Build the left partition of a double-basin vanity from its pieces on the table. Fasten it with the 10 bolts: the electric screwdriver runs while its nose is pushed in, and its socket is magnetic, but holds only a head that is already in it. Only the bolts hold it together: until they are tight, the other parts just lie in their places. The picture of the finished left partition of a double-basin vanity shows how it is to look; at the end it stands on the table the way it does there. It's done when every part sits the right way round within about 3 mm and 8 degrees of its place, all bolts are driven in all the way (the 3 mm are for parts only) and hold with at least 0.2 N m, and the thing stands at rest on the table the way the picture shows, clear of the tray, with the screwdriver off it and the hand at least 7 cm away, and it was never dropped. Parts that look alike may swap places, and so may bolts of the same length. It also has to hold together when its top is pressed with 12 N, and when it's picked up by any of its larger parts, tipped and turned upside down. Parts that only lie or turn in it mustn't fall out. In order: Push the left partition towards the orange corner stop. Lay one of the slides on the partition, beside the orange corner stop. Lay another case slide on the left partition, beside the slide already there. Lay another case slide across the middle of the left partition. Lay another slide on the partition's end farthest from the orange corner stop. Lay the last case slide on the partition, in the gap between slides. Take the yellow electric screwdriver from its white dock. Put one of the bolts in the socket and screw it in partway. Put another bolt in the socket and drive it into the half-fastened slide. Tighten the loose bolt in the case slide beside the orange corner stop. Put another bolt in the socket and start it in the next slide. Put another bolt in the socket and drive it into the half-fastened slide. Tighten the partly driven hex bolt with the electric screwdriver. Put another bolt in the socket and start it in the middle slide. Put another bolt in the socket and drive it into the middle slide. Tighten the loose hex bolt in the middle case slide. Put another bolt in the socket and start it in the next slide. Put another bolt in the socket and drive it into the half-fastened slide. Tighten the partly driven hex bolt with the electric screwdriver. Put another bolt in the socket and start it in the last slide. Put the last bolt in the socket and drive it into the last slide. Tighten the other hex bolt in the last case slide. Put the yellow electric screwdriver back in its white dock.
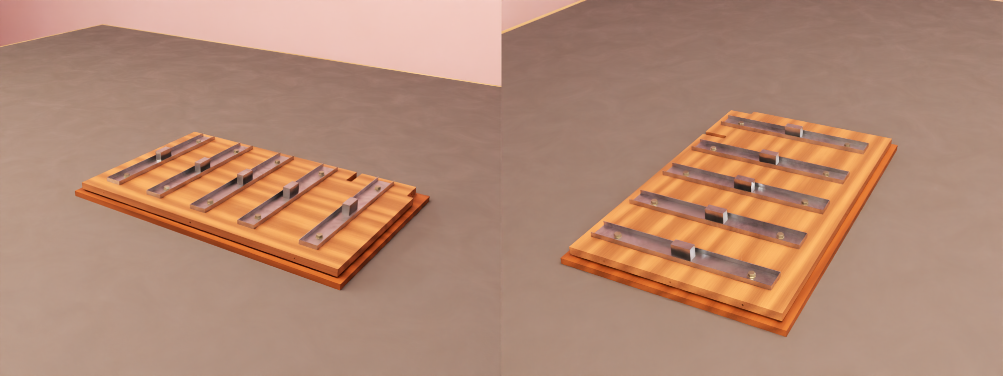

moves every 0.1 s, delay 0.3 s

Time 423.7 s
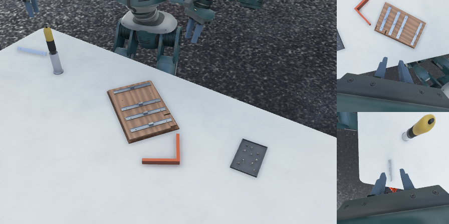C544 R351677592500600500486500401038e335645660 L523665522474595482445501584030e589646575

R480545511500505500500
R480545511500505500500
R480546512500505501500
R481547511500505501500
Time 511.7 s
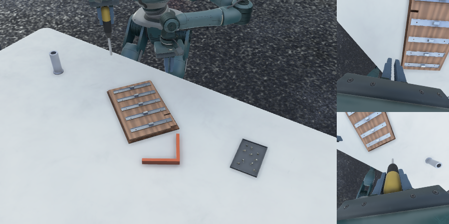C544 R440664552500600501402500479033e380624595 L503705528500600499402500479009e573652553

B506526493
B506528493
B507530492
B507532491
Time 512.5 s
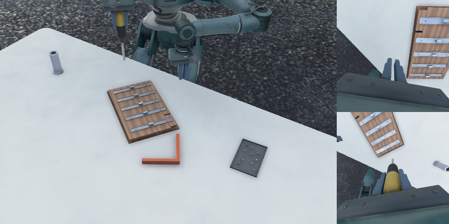C544 R456664542500600501401500483033e397624587 L518705515500600499401500483009e588652539

B508538490
B509539489
B510540489
B510541489
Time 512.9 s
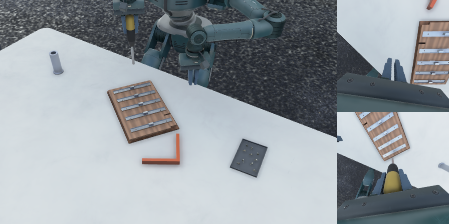C544 R467664535500600501401500486033e409624582 L528705506500600499401500486009e598652528

B509542489
B509542489
B509542489
B509542489
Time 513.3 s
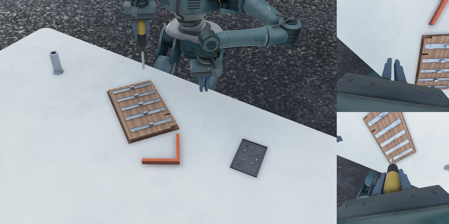C544 R478664526500600501401500489033e421624575 L538705496500600499401500489009e609652515

B509542489
B510541489
B510541489
B509541489
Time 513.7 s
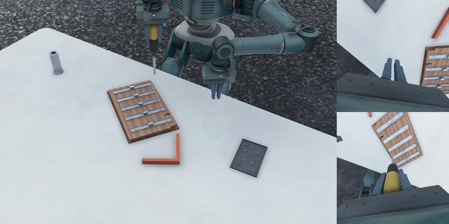C544 R489664518500600501400500492033e434624568 L548705485500600499400500492009e620652502

B509540489
B509539489
B508538490
B508537490
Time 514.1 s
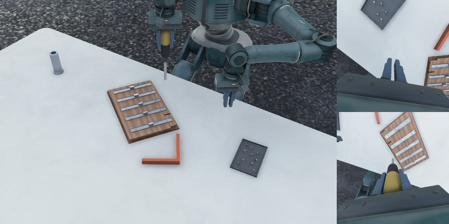C544 R500664508500600501400500495033e447624561 L558705474500600499400500495009e631652489

B508535491
B508534491
B507532492
B506531492
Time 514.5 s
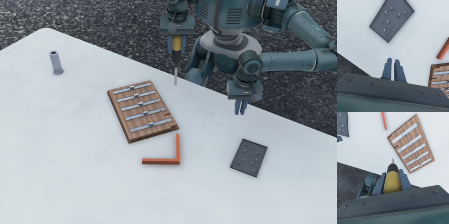C544 R510664500500600501400500498033e458624553 L567705463500600499400500498009e640652476

B506529492
B506527492
B506525493
B505523494
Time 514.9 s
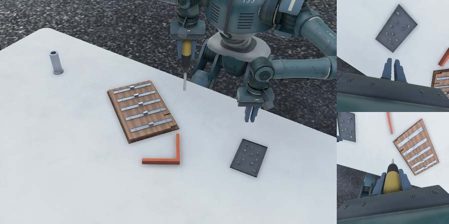C544 R518664492500600501400500501033e468624547 L574705454500600499400500500009e648652465

B505521495
B504518495
B503516496
B503514496
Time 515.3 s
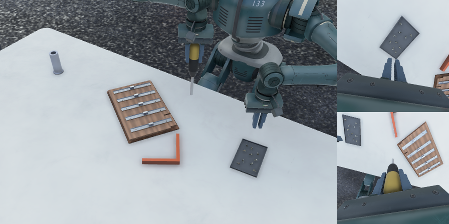C544 R524664486500600501400500503033e475624542 L579705447500600499400500502009e653652456

B503511497
B502509498
B501506499
B501504499
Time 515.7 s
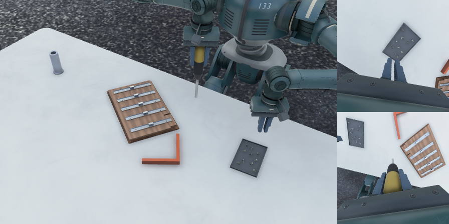C544 R528664482500600501400500504033e480624538 L583705443500600499400500504009e657652450

hold
hold
hold
hold
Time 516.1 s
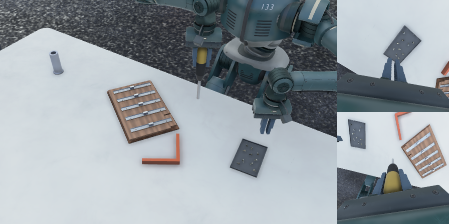C544 R529664481500600501400500504033e482624537 L584705441500600499400500504009e658652448

hold
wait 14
L500502500
L500506501
L500514501
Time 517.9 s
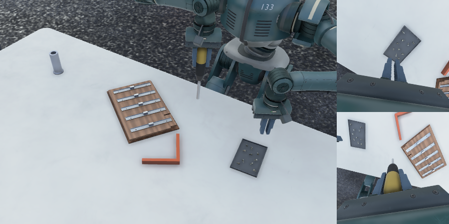C544 R529664481500600501400500504033e482624537 L584705441500600499400500504009e658652448

L500522501
L500531501
L499537502
L499537503
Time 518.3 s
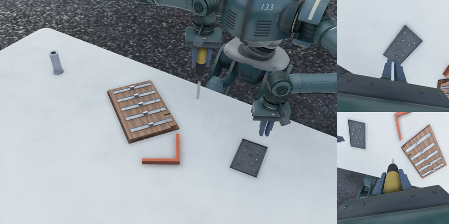C544 R529664481500600501400500504033e482624537 L584709441500600499400500504009e658653448

L498532502
L499523501
L500515500
L500507500
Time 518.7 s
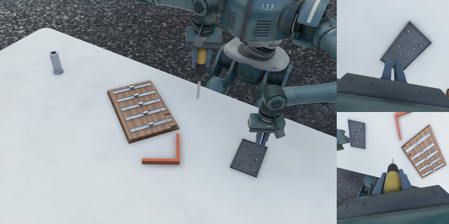C544 R529664481500600501400500504033e482624537 L583723442501600499400501504009e657659448

L500503500
hold
hold
hold
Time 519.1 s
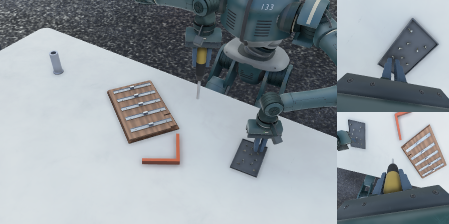C544 R529664481500600501400500504033e482624537 L583729442500600499400500504009e657662449

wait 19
L500500501500498500500
L500502502500494500500
L500503502500493500500
L500503502
L500502501
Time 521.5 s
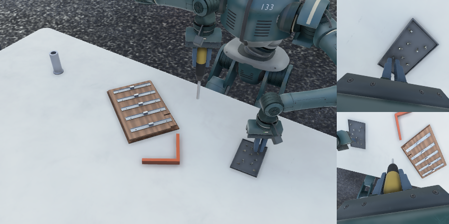C544 R529664481500600501400500504033e482624537 L583729442500600499400500503009e657662449

L500504501
L500505500
L500506500
L500506500
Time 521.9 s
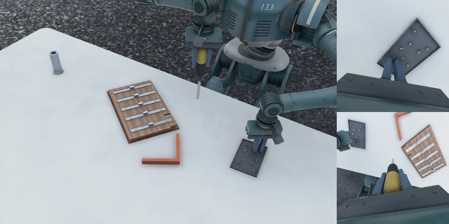C544 R529664481500600501400500504033e482624537 L583730443500600499400500497009e657662449

L500506501
hold
L500500500
hold
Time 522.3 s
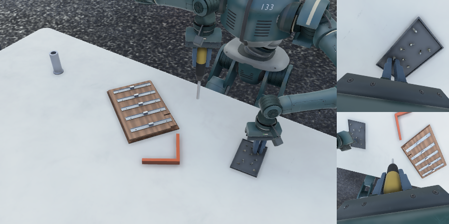C544 R529664481500600501400500504033e482624537 L583732443500600499400500497009e656663449

hold
hold
hold
hold
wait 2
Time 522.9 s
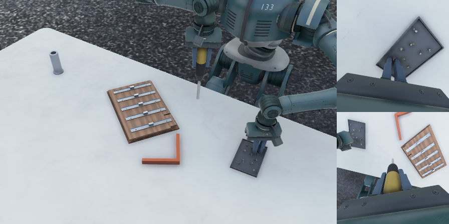C544 R529664481500600501400500504033e482624537 L583732443500600499400500497009e656663449

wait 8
L500500500500500500491
hold
hold
hold
hold
hold
hold
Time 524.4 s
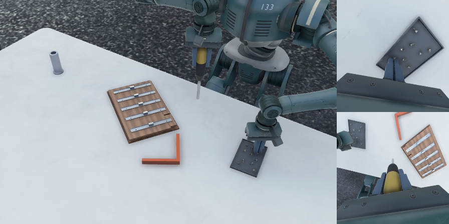C544 R529664481500600501400500504033e482624537 L583732443500600499400500497002e656663449

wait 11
R500500501 L500498500
R499502502 L500493500
R499505503 L498485501501503501500
R499509504 L494479504504509503500
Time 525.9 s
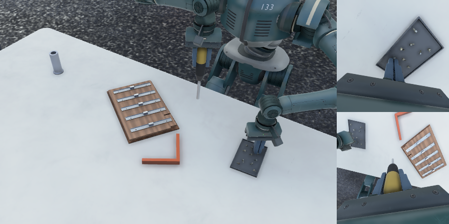C544 R529664481500600501400500504033e482624537 L583732443500600499400500497002e656663449

R499512505 L487478509507519506500
R499513504 L479483514511530510500
R499512503 L474488518513537515500
R500508501 L473493519512539518500
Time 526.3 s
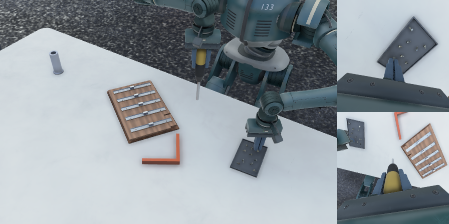C544 R529667482500600501400500504033e481625537 L582727444499600502400498503002e657662449

R500504500 L473494519511538521500
L472495519509538523500
L471495519508537525500
L471496519506536528500
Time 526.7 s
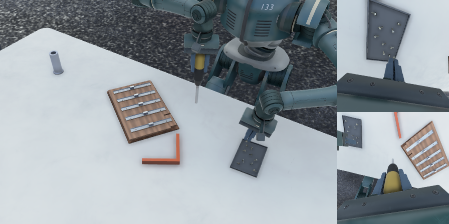C544 R528672483500600502400500505033e479628538 L572721450485597522415477547002e654663448

L471495519505534530500
L472495519503532532500
L472495519502530534500
L473497519501528536500
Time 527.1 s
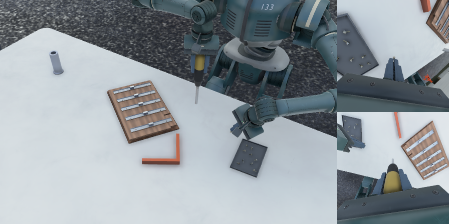C544 R528672483500600501400500504033e479628538 L560720457471585544463447576002e649669449

L474497518500526537500
L474497517499523539500
L474497517498521540500
L474498518497518541500
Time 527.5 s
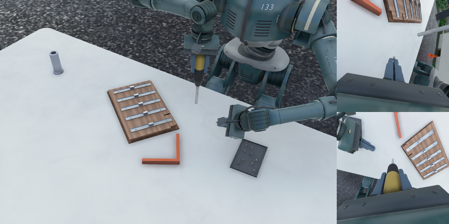C544 R528672483500600501400500504033e479628538 L549718465458566563526442578002e643678451

L474498519497515538500
L476499520498510530500
L481499518498506520500
L487500514
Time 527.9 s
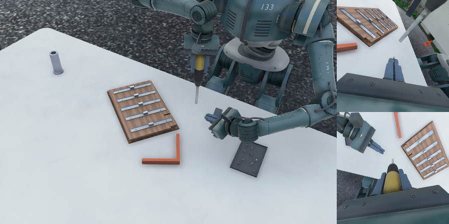C544 R528672483500600501400500504033e479628538 L537717472450541576573473563002e635690457

L493500510
L498500505500500500500
hold
hold
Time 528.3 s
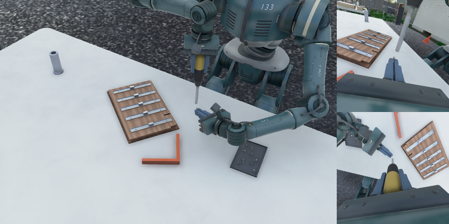C544 R528672483500600501400500504033e479628538 L529717479447527580583499555002e628696462

L500500500
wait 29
R500501498
R500503496
R500504496
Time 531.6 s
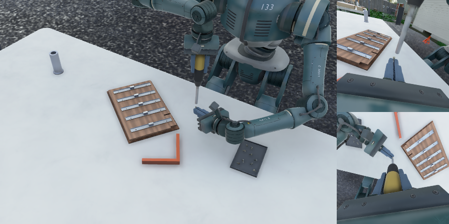C544 R528672483500600501400500504033e479628538 L528717481447527580583499555002e628696462

R500504497
R499503499 L500499500
R499502500
R500502501
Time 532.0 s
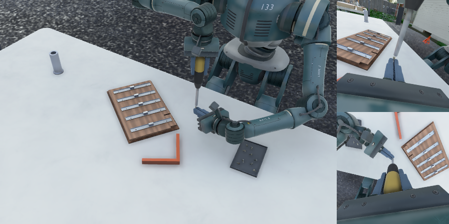C544 R528674482500600501400500504033e480629537 L528717480447527580583499555002e628696462

R500502500500495500500
R500501500500487500500
R500500500500473500500
R500500500500458500500
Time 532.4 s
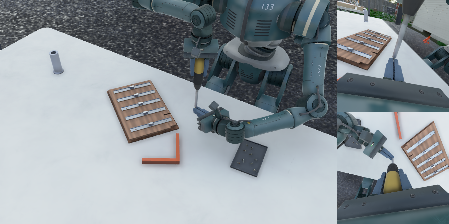C544 R528675482500600501400500504033e479629537 L528717480447527580583499555002e628696462

R500501500500448500500
R500501500500445499500
R500500500500444499500
R500500500500444499500
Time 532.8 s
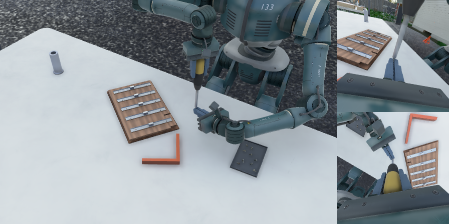C544 R528675481500600501409500459033e479631537 L528717480447527580583499555001e628696462

R500500500
R500500500500506500500 L500499500501500501500
R501500500500536500500e500493502
R501500501500547500500
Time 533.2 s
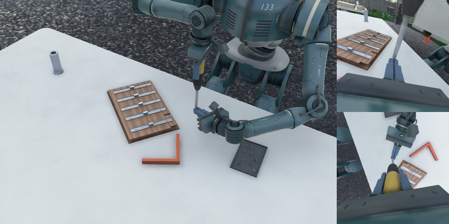C544 R527676481499600501464501407033e479634536 L528717480447528580583499555001e628696462

R501500501500549500500
R500500500500549499500
R500500500500548499500
R500501500500546500500
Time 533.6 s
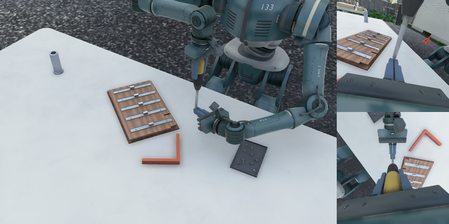C544 R528676481499600501424500435033e479632536 L528717480447527581584500555001e628696462

R501501500500535500500
R500501500500517500500
L500499500
hold
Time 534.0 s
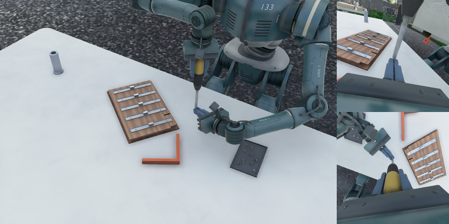C544 R528676481500600501400500496033e479631537 L528717480447527580583500555002e627696462

hold
hold
hold
hold
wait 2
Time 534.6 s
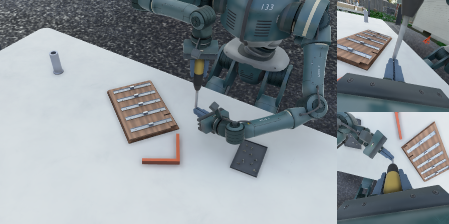C544 R528676481501600502400500504033e479630537 L528717480447527580583500555002e627696462

hold
hold
hold
hold
R500499500
R500498500
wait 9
R500498500
hold
hold
R500498500
hold
hold
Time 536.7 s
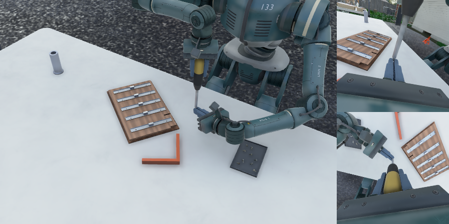C544 R528675481500600501400500504033e479630537 L528717480447526581583500555002e627696462

hold
hold
hold
hold
hold
hold
R500498500
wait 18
R501498500
R500496501
R500494501
R500493500
